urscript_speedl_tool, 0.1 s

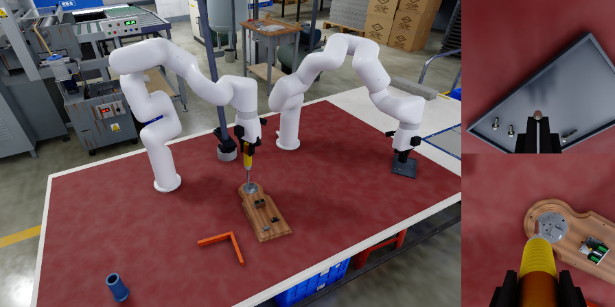R 30 641 886, -1 100 -1, 71 0 -70, 34. L 741 809 990, 6 99 -16, 95 0 31, 2. Camera 858, -3 60 80, 100 6 0

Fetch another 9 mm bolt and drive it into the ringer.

speedl(in_tool([0.000, 0.000, 0.000, 0.00, 0.00, 0.00]), a=5) # right
rq_move(196) # right
speedl(in_tool([-0.001, 0.000, -0.009, 0.00, 0.00, 0.00]), a=5) # left
rq_move(255) # left
